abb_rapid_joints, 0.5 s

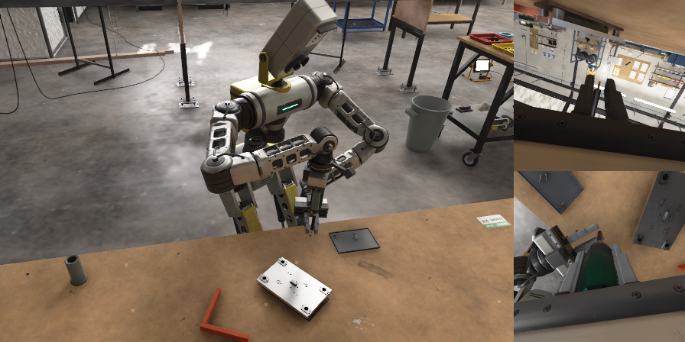R joints 86 44 -75 113 92 -101 37, 401 -160 214, 2 2 -100, 53 -85 0, 35. L joints 68 6 -123 103 -37 -66 -64, 393 -153 91, 70 -70 -11, 71 71 0, 16. Torso joints 375. Base. Camera 944 -883 925, -62 55 -57, 65 76 2
T_ROB_R: MoveAbsJ [86.3,44.4,-75.0,113.2,91.8,-101.4,36.5], vmax, fine, tool0;
T_ROB_R: g_MoveTo 34.7;
T_ROB_L: MoveAbsJ [68.5,5.8,-122.6,103.2,-36.5,-66.0,-64.4], vmax, fine, tool0;
T_ROB_L: g_MoveTo 16.1;
Set_torso [375.5];
Set_base [0.0,0.0,0.0];

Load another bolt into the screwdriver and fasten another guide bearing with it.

T_ROB_R: MoveAbsJ [87.2,44.5,-74.4,111.8,92.6,-102.3,35.3], vmax, fine, tool0;
T_ROB_R: g_MoveTo 24.9;
T_ROB_L: MoveAbsJ [68.4,5.8,-122.6,103.1,-36.5,-66.0,-64.4], vmax, fine, tool0;
T_ROB_L: g_MoveTo 13.7;
